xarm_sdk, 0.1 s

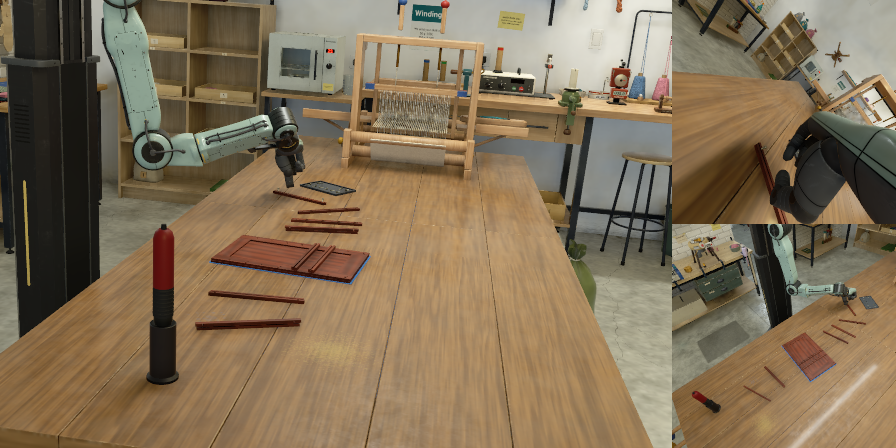R 411 364 38, 16 25 -95, -36 92 18, 8, tips 22 37 128, 24 76 131, 8 52 89, -13 49 79. Base. Camera 1140 -1741 566, -26 93 -28, 96 29 7
arm.set_servo_cartesian([410.7, 363.9, 37.5, 169.3, 13.6, -161.4])
arm.set_gripper_position(57)
arm.move_thumb(22.2, 37.2, 128.4)
arm.move_index(23.9, 75.9, 130.6)
arm.move_middle(8.3, 52.1, 89.0)
arm.move_ring(-13.2, 48.7, 79.2)
base.move(0.0, 0.0, 0.0)

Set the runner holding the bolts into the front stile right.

arm.set_servo_cartesian([420.2, 359.9, 41.5, 172.0, 4.8, -172.2])
arm.set_gripper_position(62)
arm.move_thumb(22.2, 36.8, 128.5)
arm.move_index(23.7, 76.5, 130.6)
arm.move_middle(7.9, 52.3, 88.4)
arm.move_ring(-13.2, 48.7, 79.4)
base.move(0.2, 0.0, 0.0)
